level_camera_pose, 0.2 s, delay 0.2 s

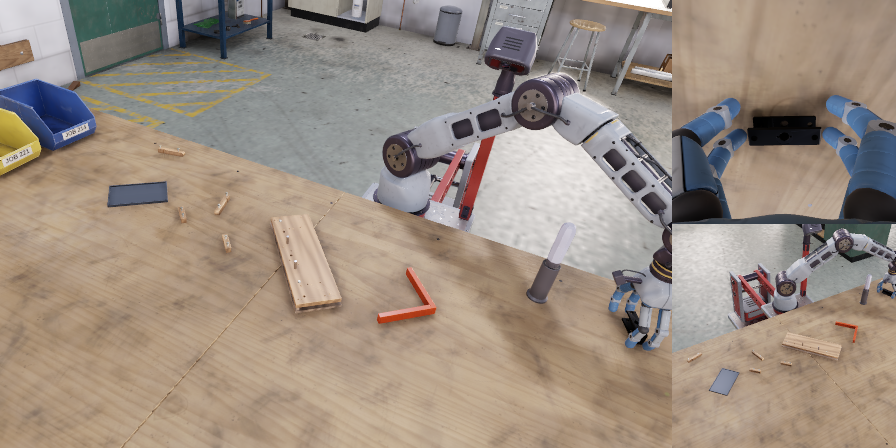R 711 744 715, 0 100 0, 12 0 99, 85, tips 18 -51 146, 18 50 147, -18 51 146, -18 -50 147. Base. Camera 764, 5 59 80, 100 -9 0
R678686429500600500512500599085t500500500i500500500m500500500r500500500 B500500500

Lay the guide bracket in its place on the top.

R677686429500600500512500599070t500511500i500492500m500492500r500508500
